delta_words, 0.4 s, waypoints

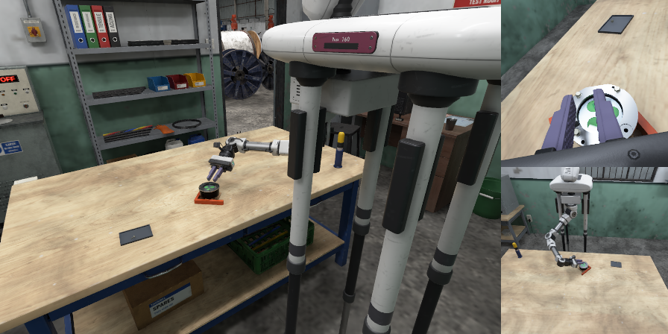R -187 581 1140, -40 40 -83, -90 2 44, 21. Base. Camera 678, -1 42 91, 100 2 0

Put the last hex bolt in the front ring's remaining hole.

R left 43 up 6 near 19 tipaway 5 cw 17 tipright 3 close 1
